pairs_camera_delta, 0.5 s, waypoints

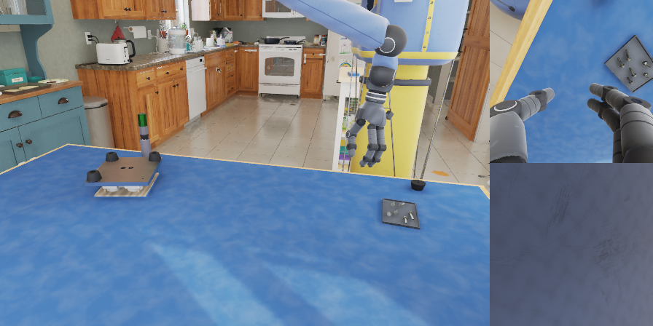R 372 -23 1120, -16 94 32, 31 35 -88, 61, tips 0 -42 176, 15 41 178, -15 41 178. Base. Camera 522, 0 -93 -38

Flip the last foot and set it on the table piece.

position x=+194 y=+10 z=+5 rotation rx=-2.3 ry=-6.4 rz=+5.3 grip=+1 thumb thumb_x=+0 thumb_y=+0 thumb_z=+0 index index_x=+0 index_y=+0 index_z=+0 middle middle_x=+0 middle_y=+0 middle_z=+0
